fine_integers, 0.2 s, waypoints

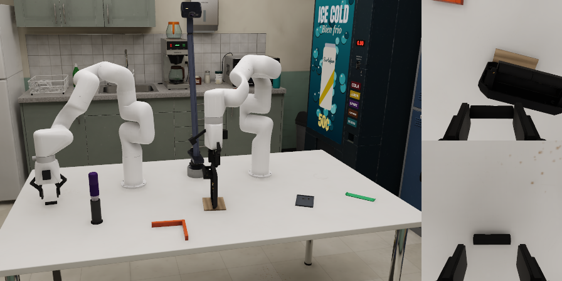R 220 -696 56, 0 0 -100, -7 100 0, 56. L 415 -5 231, 8 0 -100, -99 -10 -8, 48. Camera 1999 -380 785, -94 21 -28, 22 98 0
21973,-69610,5646,1064,-31363,-42,5613,41532,-471,23062,-22875,20711,-945,4813

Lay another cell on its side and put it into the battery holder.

21968,-69612,5645,1103,-31370,-25,5613,39304,-2322,22409,-20893,22973,-386,4256
